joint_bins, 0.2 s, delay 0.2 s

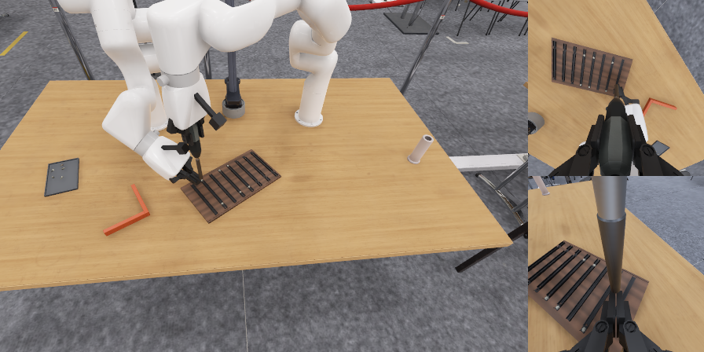R joints 15 2 -4 149 102 42 -143, 459 -138 862, 33 74 -58, 91 -42 -2, 2. L joints 26 31 32 68 -15 86 104, 473 -113 1055, -2 1 -100, 75 -67 -2, 30. Camera 1005 -18 1514, -63 11 -77, 11 99 6

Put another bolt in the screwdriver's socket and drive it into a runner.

128 128 128 128 128 128 128 0 129 127 126 129 130 127 139 0
